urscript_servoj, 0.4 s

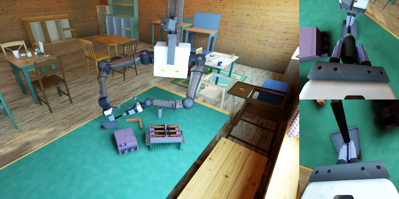R joints 58 72 -95 91 99 -47 83, 425 -446 72, 5 32 -95, 95 27 14, 4. L joints 39 -4 -84 86 13 -32 20, 373 -293 139, 30 -85 -43, -95 -26 -14, 37. Torso joints 408. Base. Camera 1560 101 1024, -84 -16 -53, -19 98 0
servoj([1.0125, 1.2546, -1.6530, 1.5962, 1.7280, -0.8196, 1.4495]) # right
rq_move(245) # right
servoj([0.6803, -0.0681, -1.4735, 1.5000, 0.2213, -0.5649, 0.3444]) # left
rq_move(156) # left
set_torso([0.408])
set_base([0.000, 0.000, 0.0000])

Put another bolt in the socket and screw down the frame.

servoj([1.0158, 1.2605, -1.6516, 1.6155, 1.7218, -0.8226, 1.4616]) # right
rq_move(244) # right
servoj([0.6776, -0.0715, -1.4708, 1.4950, 0.2158, -0.5605, 0.3449]) # left
rq_move(254) # left
set_base([0.000, 0.000, 0.0003])
